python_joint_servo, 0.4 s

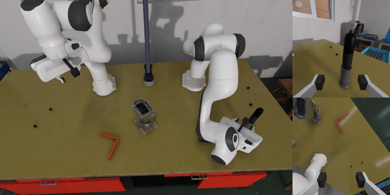R joints -17 -34 16 131 9 82 -50, 442 -337 462, 0 0 -100, 71 -71 0, 56. L joints 13 46 -11 100 -43 107 -26, 520 498 140, -68 73 -6, 73 68 5, 64. Camera 969 -6 884, -67 -2 -74, 2 100 -4
right.servo_j([-0.299, -0.588, 0.274, 2.281, 0.157, 1.430, -0.875])
right.gripper.move(0.056)
left.servo_j([0.232, 0.799, -0.195, 1.751, -0.750, 1.876, -0.454])
left.gripper.move(0.064)

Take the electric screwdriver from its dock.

right.servo_j([-0.299, -0.587, 0.275, 2.280, 0.157, 1.431, -0.875])
left.servo_j([0.200, 0.849, -0.216, 1.755, -0.802, 1.850, -0.504])
